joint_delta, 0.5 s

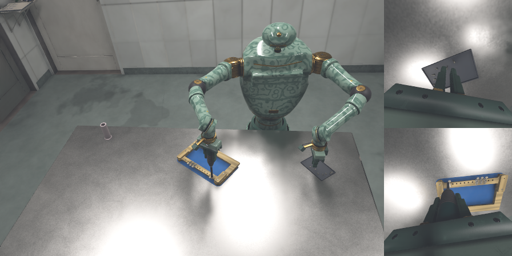R joints 112 41 -101 61 -117 108 15, 636 -362 176, 1 -1 -100, -51 -86 1, 35. L joints 102 28 -105 83 -115 88 116, 573 157 49, 0 1 -100, -100 4 0, 11. Torso joints 229. Base. Camera 1647 -252 1282, -74 -13 -66, -8 99 -11

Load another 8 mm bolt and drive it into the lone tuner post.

R493501502499502493501490 L501499500498501501498500 B500500500
